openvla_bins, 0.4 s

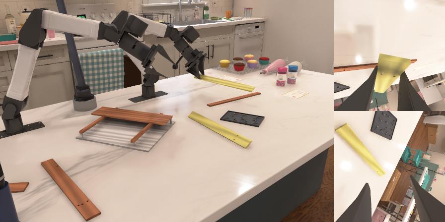R 9 -152 1052, 84 54 2, 54 -84 -10, 55. L 164 -176 1395, 67 73 10, 63 -64 45, 31. Camera 1209, -3 -93 -37

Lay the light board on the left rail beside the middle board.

147 121 124 142 142 116 185 109 130 52 162 215 109 94
